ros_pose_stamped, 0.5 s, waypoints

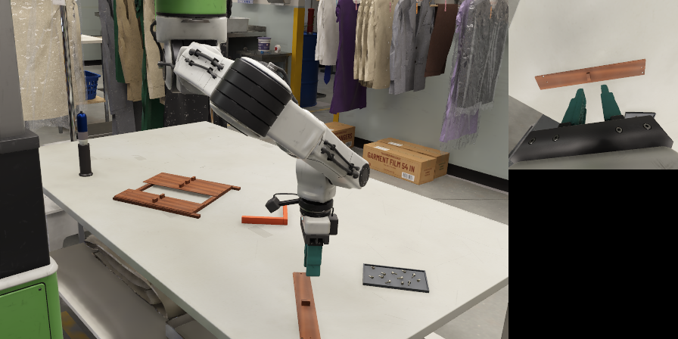R 461 -251 92, 0 0 -100, 63 78 0, 30. Base. Camera -298 -953 644, 61 72 -32, 77 -64 3
pose: {position: {x: 0.4610, y: -0.2508, z: 0.0917}, orientation: {x: 0.331, y: 0.944, z: -0.002, w: 0.002}}
gripper: {position: 0.0298}
base: {forward: 0.0000, left: 0.0000, turn_left: 0.000}

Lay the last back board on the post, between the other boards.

pose: {position: {x: 0.4471, y: -0.2525, z: 0.0913}, orientation: {x: 0.343, y: 0.939, z: 0.002, w: -0.002}}
